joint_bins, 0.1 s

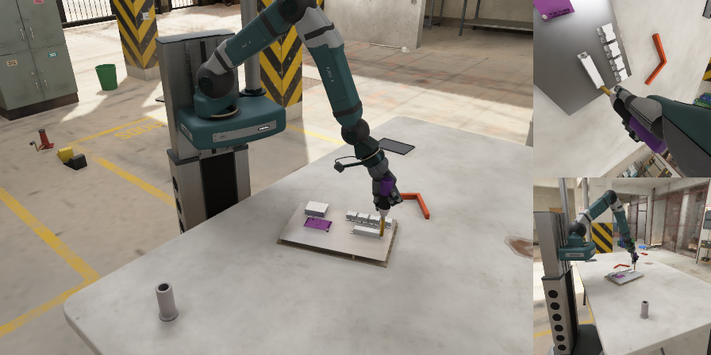R joints -36 45 114 -16 -105, 539 309 150, 84 -10 -54, -30 74 -61, 0, tips 71 92 78, 22 49 85, 5 42 73. Torso joints 716. Base. Camera 1314 -433 815, -80 37 -48, 44 90 -4

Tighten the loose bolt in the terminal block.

128 128 128 127 128 0 128 128 128 128 128 128 128 128 128 128 128 128 128
